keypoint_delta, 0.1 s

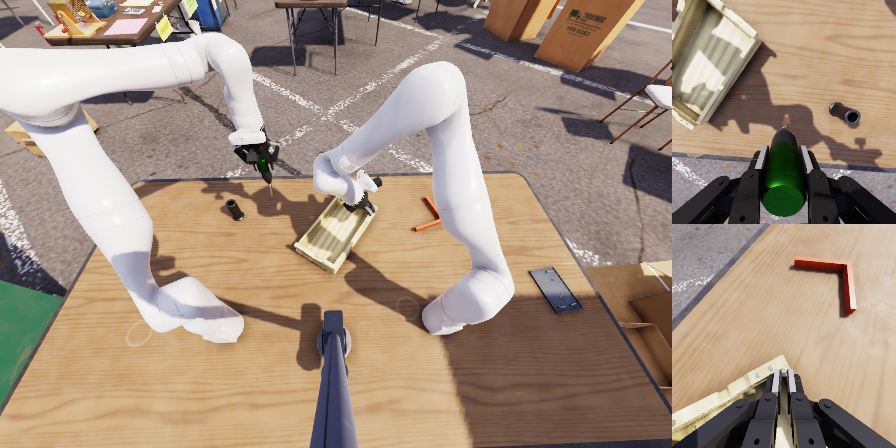R 128 723 544, 50 83 27, 48 0 -88, 6. L -234 545 578, 0 100 0, -99 0 -12, 32. Camera 1573, 0 84 54, 100 0 0

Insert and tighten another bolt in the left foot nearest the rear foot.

R500500500493500513507499487 L500499500532500504468500496
